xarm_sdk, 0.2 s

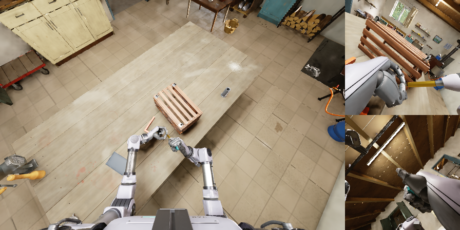R 261 30 270, -27 90 33, 80 2 60, 0, tips 68 94 80, 21 32 66, 5 29 60, -10 27 56, -27 38 70. L 374 35 84, -21 -91 -37, -98 19 7, 0, tips 16 -40 108, 21 -51 110, 5 -44 68, -12 -41 60, -27 -39 55. Base. Head 0 69. Camera 216 0 869, 36 0 -93, 0 -100 0
right.set_servo_cartesian([261.0, 30.5, 269.8, 60.9, -46.7, -141.1])
right.set_gripper_position(0)
right.move_thumb(67.7, 94.1, 79.8)
right.move_index(20.7, 32.2, 66.1)
right.move_middle(5.0, 29.4, 60.0)
right.move_ring(-10.4, 27.3, 56.0)
right.move_little(-26.9, 38.1, 69.6)
left.set_servo_cartesian([374.0, 35.2, 84.4, 168.8, -68.0, -90.7])
left.set_gripper_position(0)
left.move_thumb(15.7, -40.1, 108.4)
left.move_index(21.2, -51.5, 109.9)
left.move_middle(5.0, -43.6, 68.0)
left.move_ring(-11.5, -41.0, 60.4)
left.move_little(-27.3, -38.6, 54.6)
base.move(0.0, 0.0, 0.0)
head.move(0.0, 68.8)

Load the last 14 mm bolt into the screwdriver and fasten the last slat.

right.set_servo_cartesian([261.1, 30.6, 270.3, 61.3, -46.6, -141.4])
right.set_gripper_position(4)
right.move_thumb(64.2, 95.1, 79.6)
right.move_index(20.6, 34.0, 64.0)
right.move_middle(5.0, 32.8, 58.3)
right.move_ring(-10.4, 29.5, 52.2)
right.move_little(-27.0, 38.6, 66.5)
left.set_servo_cartesian([373.5, 34.2, 84.9, 168.8, -67.9, -90.7])
left.move_thumb(16.9, -42.0, 107.8)
left.move_index(21.2, -47.5, 106.9)
left.move_middle(5.0, -43.6, 67.9)
left.move_ring(-11.5, -41.1, 60.3)
left.move_little(-27.3, -38.6, 54.5)
